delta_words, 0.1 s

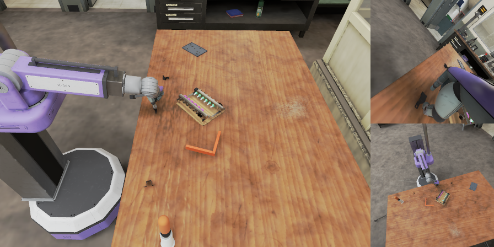R -153 846 878, 11 99 2, -11 -1 99, 15, tips 15 24 122, 15 72 123, 7 36 86, -8 31 78, -18 32 70. Base. Camera 1655, 0 75 66, 100 0 0

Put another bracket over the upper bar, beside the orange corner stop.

R down 5 tipaway 0 open 1t500500500i500500500m500499499r500500500l500501500 B500500500
